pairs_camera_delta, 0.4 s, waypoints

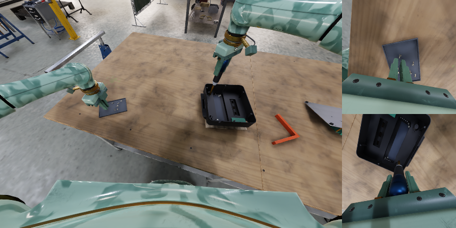R 219 -193 510, 0 53 85, -82 49 -31, 35. L -348 -40 608, 1 54 84, 14 -84 53, 7. Base. Head 3 58. Camera 529, 0 -53 -85

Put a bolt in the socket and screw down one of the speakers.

R: position x=+0 y=+3 z=+5 rotation rx=-0.3 ry=+0.0 rz=+0.0 grip=-9 | L: position x=+0 y=+0 z=+0 grip=+1 | base forward=+0 left=+0 turn_left=+0.0
